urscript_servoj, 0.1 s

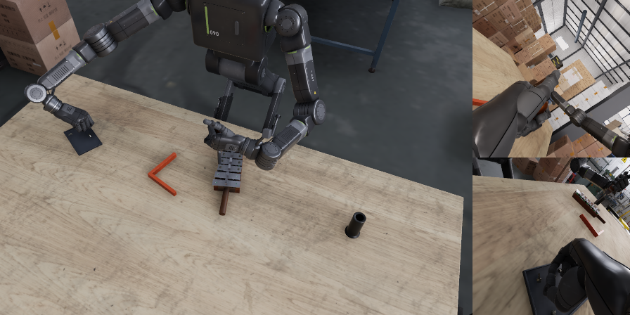R joints 61 43 -56 29 103 -101 -126, 468 -430 11, -2 8 -100, -29 95 9, 0, tips 18 38 106, 19 51 108, 6 45 65, -10 41 58, -21 41 52. L joints 21 27 -14 90 130 -72 11, 409 98 235, -56 -81 20, -83 55 -10, 0, tips 69 -94 79, 22 -33 70, 5 -29 61, -12 -28 58, -29 -50 72. Torso joints 282. Base. Camera 1167 517 1083, -58 -25 -77, -40 91 1
servoj([1.0687, 0.7500, -0.9795, 0.5104, 1.8049, -1.7553, -2.1982]) # right
rq_move(255) # right
set_thumb([0.018, 0.038, 0.106]) # right
set_index([0.019, 0.051, 0.108]) # right
set_middle([0.006, 0.045, 0.065]) # right
set_ring([-0.010, 0.041, 0.058]) # right
set_little([-0.021, 0.041, 0.052]) # right
servoj([0.3657, 0.4711, -0.2445, 1.5761, 2.2676, -1.2536, 0.1846]) # left
rq_move(255) # left
set_thumb([0.069, -0.094, 0.079]) # left
set_index([0.022, -0.033, 0.070]) # left
set_middle([0.005, -0.029, 0.061]) # left
set_ring([-0.012, -0.028, 0.058]) # left
set_little([-0.029, -0.050, 0.072]) # left
set_torso([0.282])
set_base([0.000, 0.000, 0.0000])

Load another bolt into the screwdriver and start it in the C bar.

servoj([1.0706, 0.7483, -0.9798, 0.5079, 1.8042, -1.7559, -2.1989]) # right
set_thumb([0.018, 0.042, 0.105]) # right
set_index([0.020, 0.047, 0.106]) # right
set_little([-0.021, 0.041, 0.053]) # right
servoj([0.3669, 0.4728, -0.2450, 1.5782, 2.2657, -1.2529, 0.1851]) # left
set_thumb([0.064, -0.096, 0.080]) # left
set_index([0.022, -0.035, 0.064]) # left
set_middle([0.005, -0.033, 0.058]) # left
set_ring([-0.012, -0.030, 0.054]) # left
set_base([0.000, 0.000, 0.0001])
